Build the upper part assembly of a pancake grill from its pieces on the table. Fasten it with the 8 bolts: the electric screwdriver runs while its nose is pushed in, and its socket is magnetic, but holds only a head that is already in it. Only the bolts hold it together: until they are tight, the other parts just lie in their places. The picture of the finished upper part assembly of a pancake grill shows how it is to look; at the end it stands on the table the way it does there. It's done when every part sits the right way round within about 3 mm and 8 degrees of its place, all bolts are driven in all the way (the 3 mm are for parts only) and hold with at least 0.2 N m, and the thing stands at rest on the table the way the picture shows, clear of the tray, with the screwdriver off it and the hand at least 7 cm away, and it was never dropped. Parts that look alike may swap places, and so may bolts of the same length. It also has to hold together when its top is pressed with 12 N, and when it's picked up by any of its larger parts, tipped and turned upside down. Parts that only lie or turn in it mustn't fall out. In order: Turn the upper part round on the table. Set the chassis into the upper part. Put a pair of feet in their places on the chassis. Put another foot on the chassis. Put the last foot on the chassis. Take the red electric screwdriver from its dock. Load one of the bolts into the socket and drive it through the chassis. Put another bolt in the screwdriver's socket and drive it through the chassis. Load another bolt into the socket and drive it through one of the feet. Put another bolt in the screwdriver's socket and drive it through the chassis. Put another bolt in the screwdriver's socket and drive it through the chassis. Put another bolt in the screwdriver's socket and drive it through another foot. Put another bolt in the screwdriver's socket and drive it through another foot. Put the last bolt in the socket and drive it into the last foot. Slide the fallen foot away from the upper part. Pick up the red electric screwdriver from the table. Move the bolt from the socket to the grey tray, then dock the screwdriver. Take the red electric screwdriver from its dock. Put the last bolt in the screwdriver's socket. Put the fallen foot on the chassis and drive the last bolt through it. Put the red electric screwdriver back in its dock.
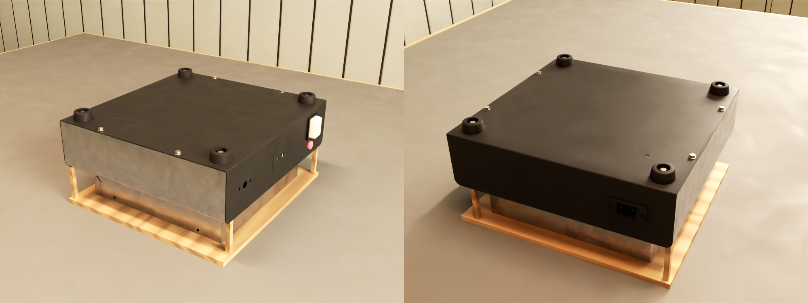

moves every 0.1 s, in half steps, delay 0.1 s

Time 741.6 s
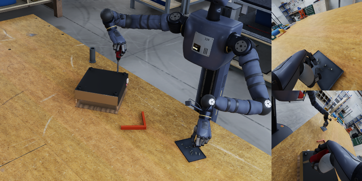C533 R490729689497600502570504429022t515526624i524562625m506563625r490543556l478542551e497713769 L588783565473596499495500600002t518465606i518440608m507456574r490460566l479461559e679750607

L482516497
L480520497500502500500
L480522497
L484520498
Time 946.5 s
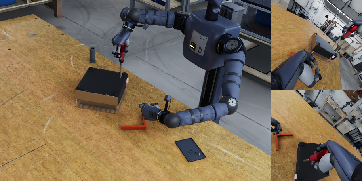C533 R493717662505600506432508427022t516529624i523566625m505566624r490543556l478542551e499695752 L535760611504532595600490499003t518466606i518440608m506456574r490459566l478461560e631742593

R431504570502500501500 L523496477464492496500
R429506570t501518494 L522498479464492496500
R429506570 L521498477464492496500
R430508568 L520498479464494496500
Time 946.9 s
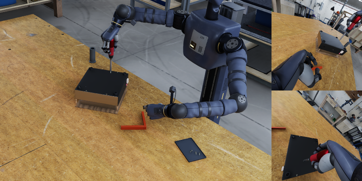C533 R478718677505600507432509427022t516529624i523566625m505566624r490543556l478542551e500697766 L539760605500556583599488508003t518466606i518440608m506456574r490459566l478461560e639734589

R435508563m501493498e508504546 L520496481464494496500
R446508554 L520498481464492496500
R462508541 L522498481462492496500
R476506527i499491497 L522498481462492496500
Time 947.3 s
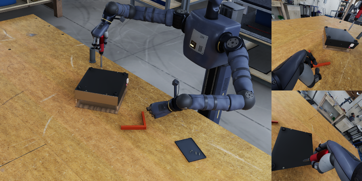C533 R464721690505600507432509427022t516529624i523566625m506566624r490543556l478542551e501699776 L543760600498576565598488517003t518466606i518440608m506456574r490459566l478461560e646727586

R488502515 L520498479464492496500
L520498479464492496500
L522500481464494496500
L519502482464494496500
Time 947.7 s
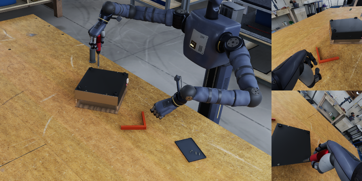C533 R460722694505600507432509427022t516529624i524566625m506566624r490543556l478542551e502700778 L547761595498591541596491525003t518466606i518440608m506456574r490459566l478461560e652722584

L520502481464492496500
L520502481466494497500
L521502477469498498500
L523506475476506497500
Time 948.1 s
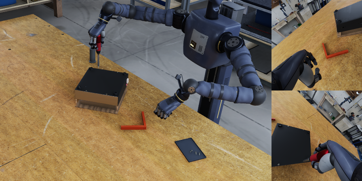C533 R460722694505600507432509427022t516529624i524566625m506566624r490543556l478542551e502700778 L552762589499599516595496532003t518466606i518440608m506456574r490459566l478461560e656719584

L526512472487514496500
L528518466497524497500
L528520464502530499500
L529522462506534500500
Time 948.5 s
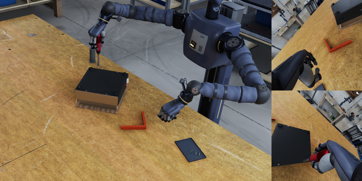C533 R460722694505600507432509427022t516529624i524566625m506566624r490543556l478542551e502700778 L557764583502600504597498523003t518466606i518440608m506456574r490459566l478461560e660717584

Ri499492498 L530522460511536499500
L530522458511536499500
L530522460509536498500
L531524463509538498500
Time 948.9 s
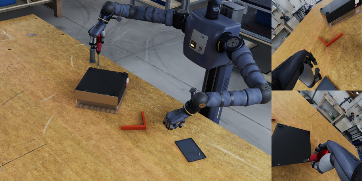C533 R460722694505600507432509427022t516529624i524566625m506566624r490543556l478542551e502700778 L563769575504599510600496497003t518466606i518440608m506456574r490459566l478461560e663717585

L531524461509538498500
Rm499493497 L530524460509538498500
L528522460509536498500
L527522462507536496500
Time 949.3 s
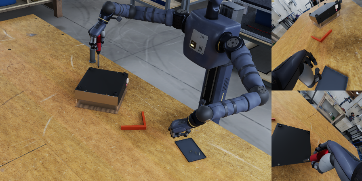C533 R460722694505600507432509427022t516529624i524566625m506566624r490543556l478542551e502700778 L570774567508598515595497470003t518466606i518440608m506456574r490459566l478461560e658721585

L529524462507536496500
L529524462509538498500
L527524464509536498500
L521520468507530498500
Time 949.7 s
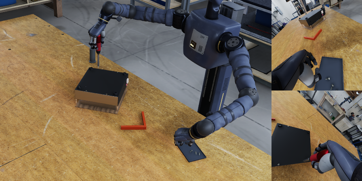C533 R460722694505600507432509427022t516529624i524566625m505566624r490543556l478542551e502700778 L576779558514597519584498445003t518466606i518440608m506456574r490459566l478461560e646724585

L517514476505524497500
L515510483503518497500
L511506491501510498500
hold
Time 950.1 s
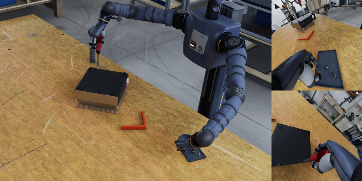C533 R460722694505600507432509427022t516529624i524566625m505566624r490543556l478542551e502700778 L580782553519596521572501431003t518466606i518440608m506456574r490459566l478461560e631723586

hold
hold
hold
L500500500500502500500
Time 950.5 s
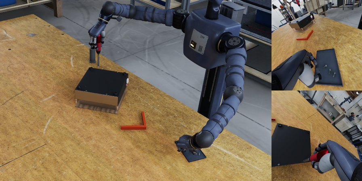C533 R460722694505600507432509427022t516529624i524566625m505566624r490543556l478542551e502700778 L581783553519596520571500430003t518466606i518440608m506456574r490459566l478461560e630723586

hold
L500498500500500500500
Rm501493497
hold
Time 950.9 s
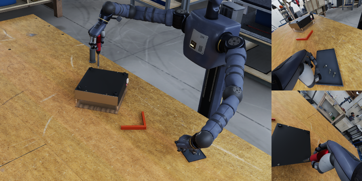C533 R460722694505600507432509427022t516529624i524566625m505566624r490543556l478542551e502700778 L581783553520596520571500429003t518466606i518440608m506456574r490459566l478461560e629723586

hold
hold
hold
L502500501
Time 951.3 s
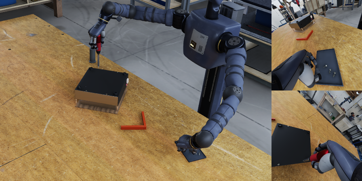C533 R460722694505600507432509427022t516529624i524566625m507566624r490543556l478542551e502700778 L581782553519596520571500429003t518466606i518440608m506456574r490459566l478461560e629723586

hold
hold
hold
hold
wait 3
